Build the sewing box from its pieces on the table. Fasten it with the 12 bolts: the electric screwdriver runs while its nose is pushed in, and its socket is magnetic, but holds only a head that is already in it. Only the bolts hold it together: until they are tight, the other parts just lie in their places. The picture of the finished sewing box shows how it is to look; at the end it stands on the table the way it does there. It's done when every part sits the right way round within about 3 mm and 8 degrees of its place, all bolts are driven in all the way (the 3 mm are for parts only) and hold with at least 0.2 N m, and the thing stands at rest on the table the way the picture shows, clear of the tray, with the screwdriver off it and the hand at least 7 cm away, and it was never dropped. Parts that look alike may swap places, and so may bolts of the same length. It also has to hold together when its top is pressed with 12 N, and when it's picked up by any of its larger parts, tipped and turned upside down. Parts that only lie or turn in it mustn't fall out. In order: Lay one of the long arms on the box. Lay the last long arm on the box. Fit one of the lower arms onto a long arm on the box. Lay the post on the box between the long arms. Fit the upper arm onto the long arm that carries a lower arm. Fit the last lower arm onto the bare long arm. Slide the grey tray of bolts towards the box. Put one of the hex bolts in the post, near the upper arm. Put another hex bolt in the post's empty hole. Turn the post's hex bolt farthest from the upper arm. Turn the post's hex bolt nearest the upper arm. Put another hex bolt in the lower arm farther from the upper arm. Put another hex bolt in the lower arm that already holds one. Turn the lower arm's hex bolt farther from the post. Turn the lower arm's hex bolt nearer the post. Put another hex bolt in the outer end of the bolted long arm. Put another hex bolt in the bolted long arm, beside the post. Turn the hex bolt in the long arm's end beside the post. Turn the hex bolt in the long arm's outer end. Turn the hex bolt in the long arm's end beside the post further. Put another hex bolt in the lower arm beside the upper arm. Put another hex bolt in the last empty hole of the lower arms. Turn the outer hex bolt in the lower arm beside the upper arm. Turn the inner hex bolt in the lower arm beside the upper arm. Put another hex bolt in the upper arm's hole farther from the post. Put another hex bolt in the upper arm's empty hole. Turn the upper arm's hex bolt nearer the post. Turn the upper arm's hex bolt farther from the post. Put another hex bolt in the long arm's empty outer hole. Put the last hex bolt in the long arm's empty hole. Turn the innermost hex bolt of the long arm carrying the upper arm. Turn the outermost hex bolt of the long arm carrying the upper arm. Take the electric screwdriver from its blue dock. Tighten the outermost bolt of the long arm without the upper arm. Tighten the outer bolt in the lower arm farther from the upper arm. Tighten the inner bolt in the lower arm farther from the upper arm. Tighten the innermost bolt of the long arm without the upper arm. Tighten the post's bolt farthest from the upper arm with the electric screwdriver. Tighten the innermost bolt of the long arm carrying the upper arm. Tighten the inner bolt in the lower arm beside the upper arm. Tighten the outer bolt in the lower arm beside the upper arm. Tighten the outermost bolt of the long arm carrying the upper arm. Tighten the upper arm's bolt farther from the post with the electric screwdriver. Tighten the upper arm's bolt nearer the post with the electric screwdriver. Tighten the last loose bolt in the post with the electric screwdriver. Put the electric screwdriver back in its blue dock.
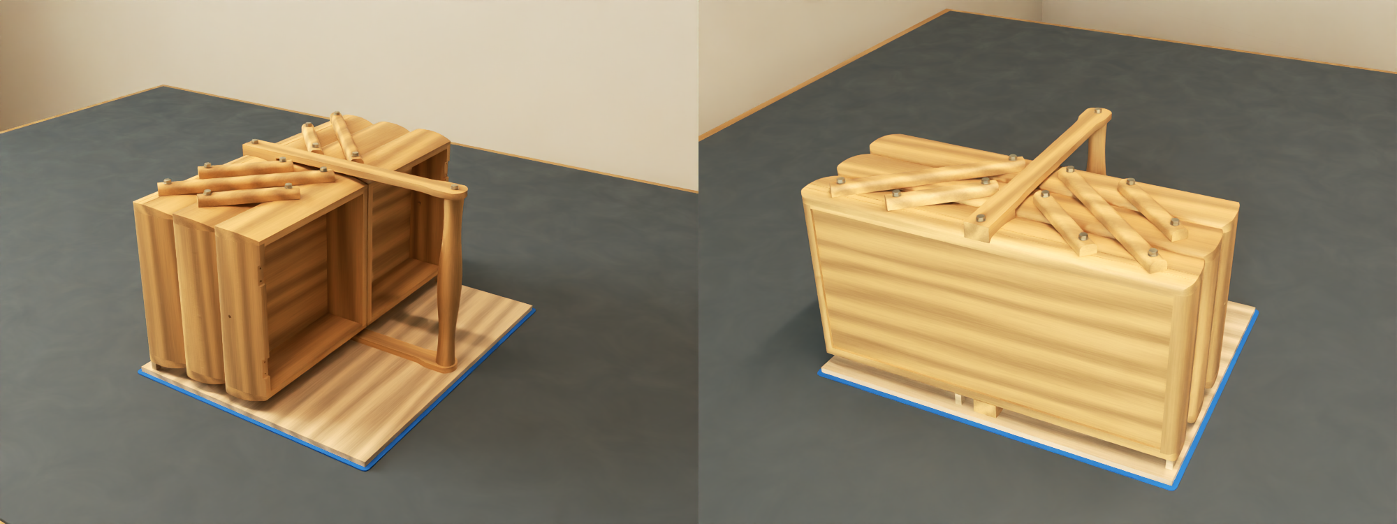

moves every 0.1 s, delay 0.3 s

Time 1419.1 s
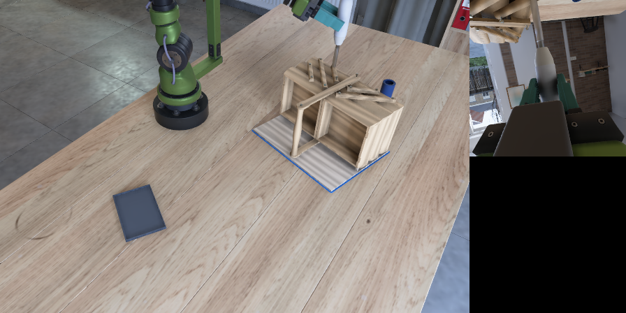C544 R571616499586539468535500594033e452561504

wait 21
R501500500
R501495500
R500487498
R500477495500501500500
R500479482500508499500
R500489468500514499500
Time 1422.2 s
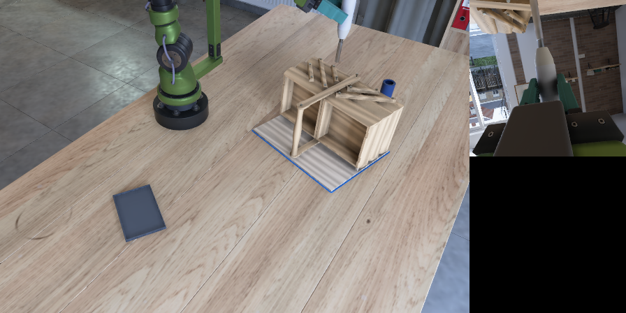C544 R571609491582539459545500589033e451561504

R499506498500501500500
hold
hold
hold
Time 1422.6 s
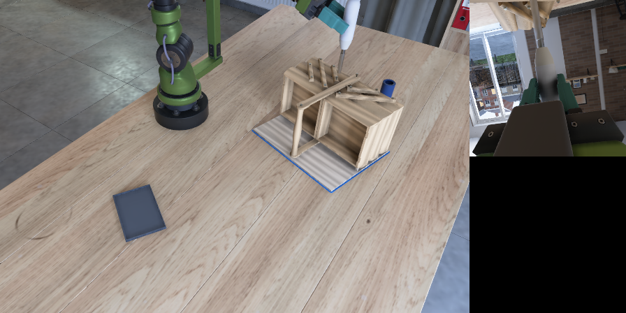C544 R570611482575539447558500582033e455561504

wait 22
R500500500
R500502500
R499504500
R499504500
R499503500
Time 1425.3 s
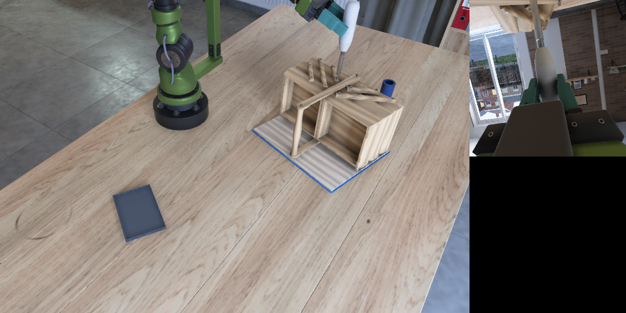C544 R570612482575539447558500582033e455561504

R499502501
R499501501
R498502502
R498502501
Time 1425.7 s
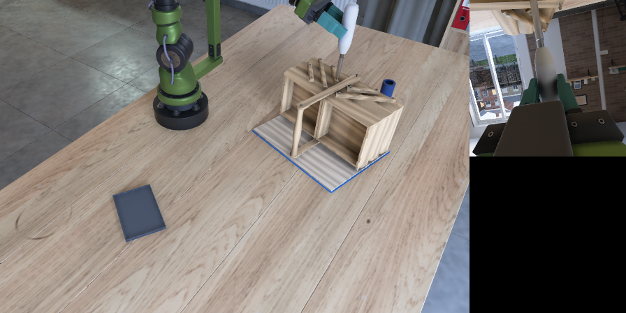C544 R570614482575539447558500582033e456561504

R498501499
R499500498
R501500497
R502500498
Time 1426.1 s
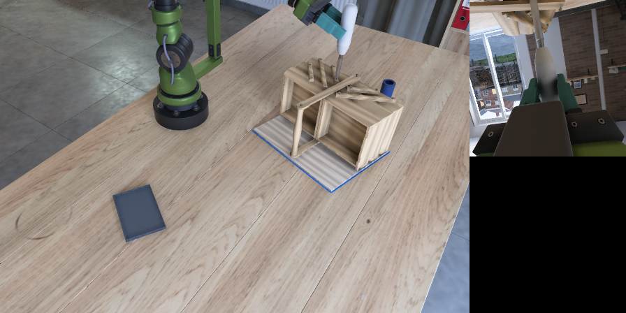C544 R570614482575538447558500582033e456561504

R502500499
R502500500
R502500501
R501500502
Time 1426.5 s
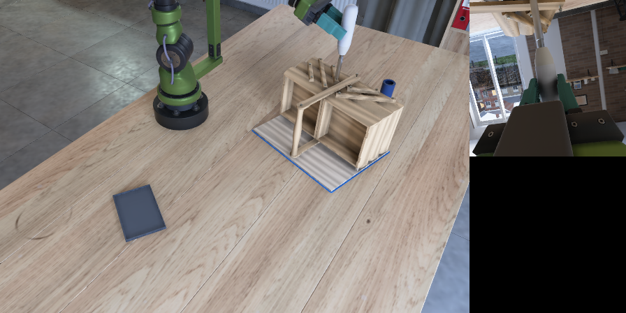C544 R570614482575540447558499582033e456561504

R499500503
R498500502
R498500501
R499500500
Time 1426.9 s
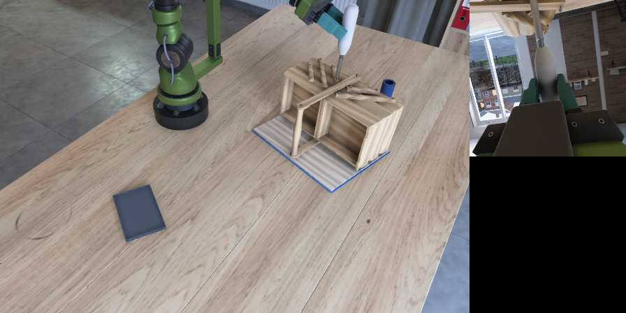C544 R570614482575540447558500581033e456561504

R500500499
R501501498
R500503499
R500504499
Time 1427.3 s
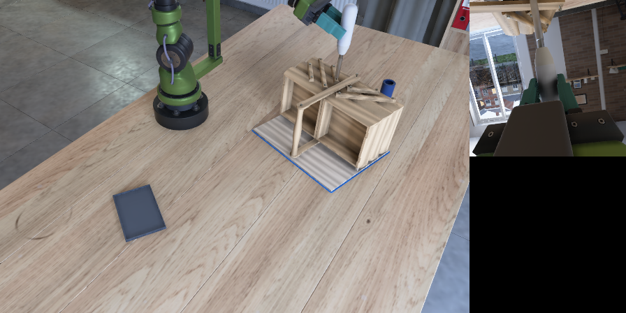C544 R570614482575539447558500582033e456561504

R500504499
R500504499
hold
hold
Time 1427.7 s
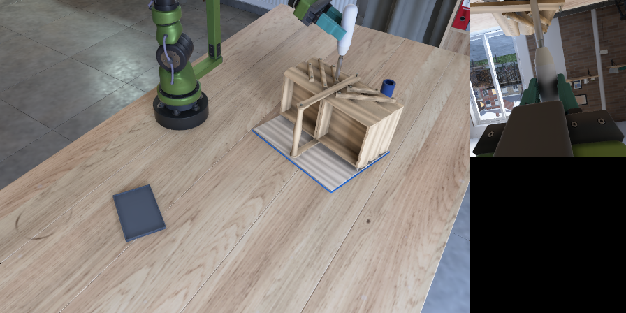C544 R570615482575539447558500582033e456561504

hold
R500504499
hold
hold
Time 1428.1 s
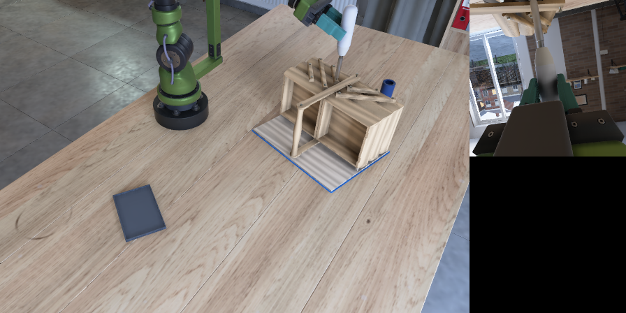C544 R570615482575539447558499582033e456561504

hold
hold
hold
hold
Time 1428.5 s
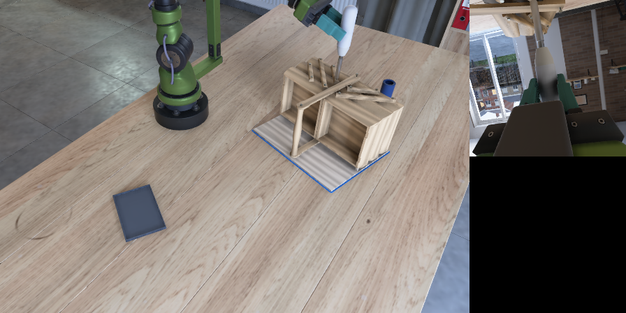C544 R570615482575539447558499582033e456561504

hold
hold
hold
hold
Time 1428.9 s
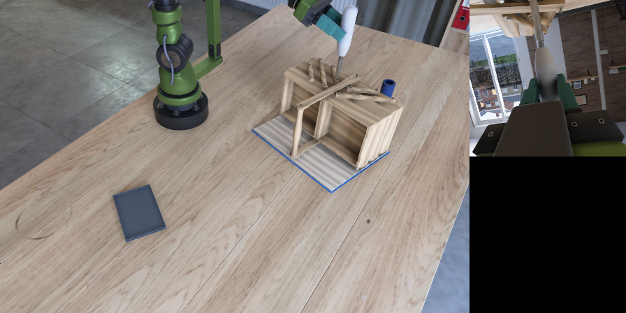C544 R570615482575539447558499582033e456561504

hold
hold
hold
hold
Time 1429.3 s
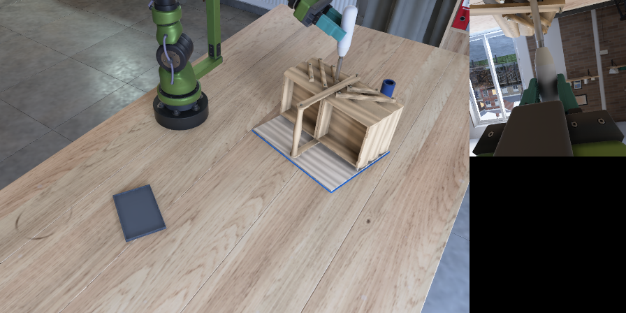C544 R570615482575539447558499582033e456561504

hold
hold
hold
hold
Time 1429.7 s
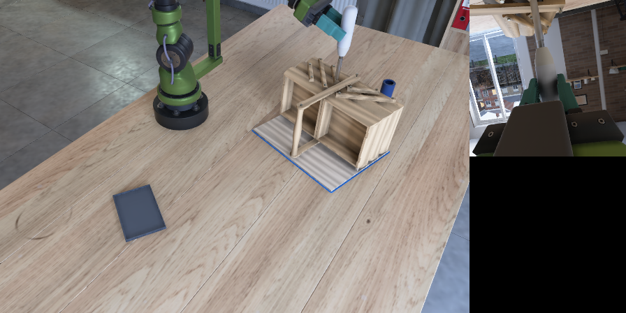C544 R570615482575539447558499582033e456561504

R500503499
R500504499
R501505499
hold
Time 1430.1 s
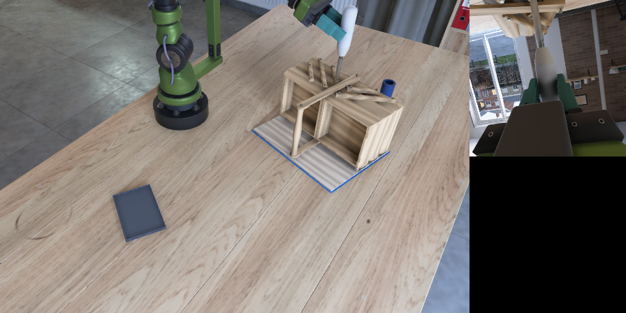C544 R570615482575539447558499582033e456561504

hold
hold
hold
hold
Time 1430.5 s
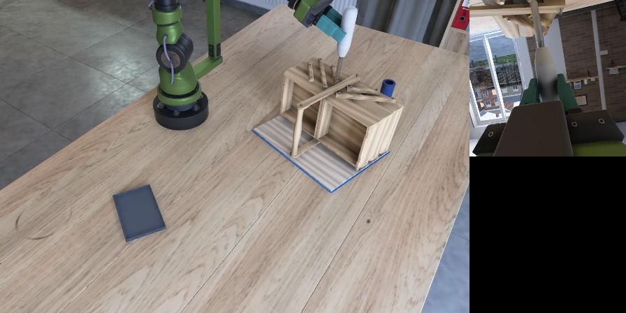C544 R570616482575539447558500582033e456561504

hold
hold
hold
R501504500
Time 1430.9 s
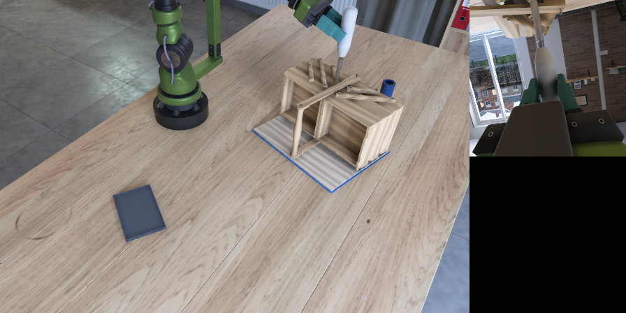C544 R570616482575539447558500582033e457561504

hold
hold
R500503499
hold
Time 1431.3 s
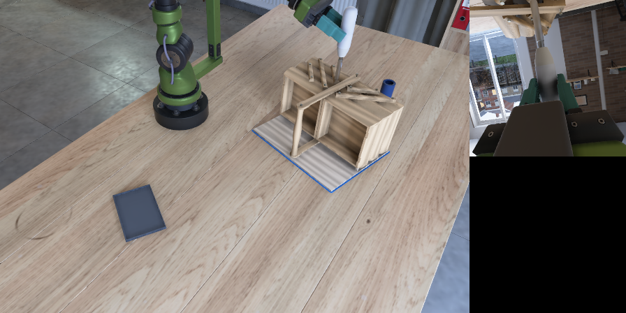C544 R570616482575539447558500582033e457561504

hold
hold
hold
R500504499
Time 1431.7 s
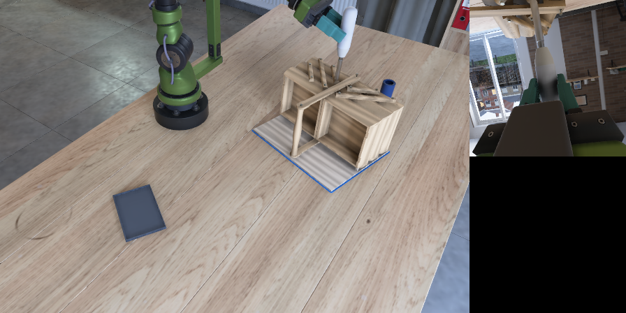C544 R570616482575539447558500582033e457561504

hold
hold
hold
R500504500
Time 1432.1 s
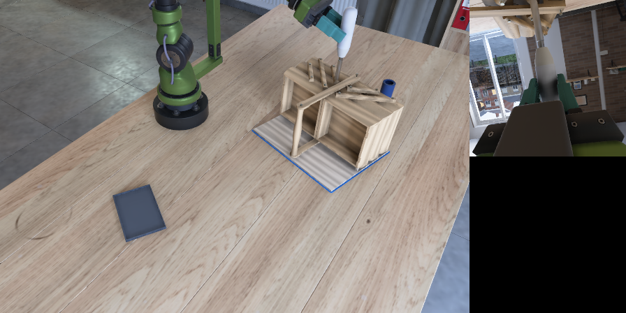C544 R570616482575539447558500582033e457561504

hold
hold
hold
R501503499
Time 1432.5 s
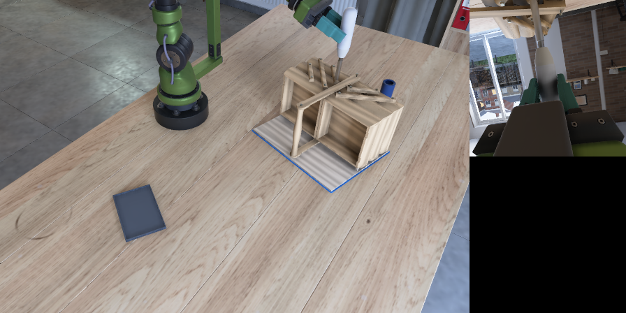C544 R570616482575539447558500582033e457561504

hold
hold
R501504500
hold
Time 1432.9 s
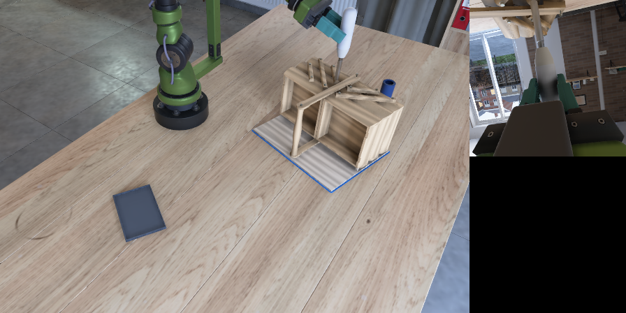C544 R570616482575539447557500582033e457561504

hold
hold
hold
hold
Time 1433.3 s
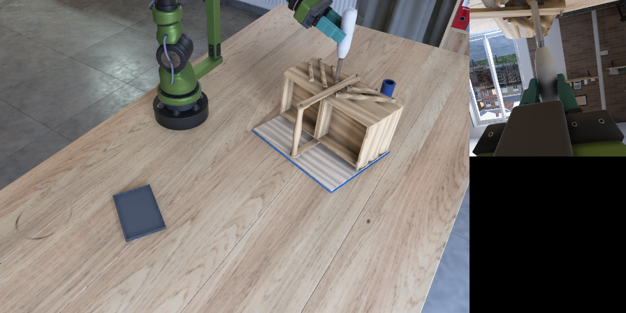C544 R570617482575539447558500582033e457561503

hold
hold
hold
hold
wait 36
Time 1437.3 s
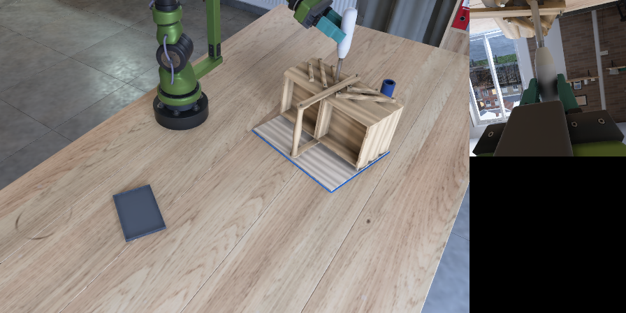C544 R570617482575539447558500582033e457561503

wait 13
R500500499
R500497500
R500489500
R501481501
R512479504
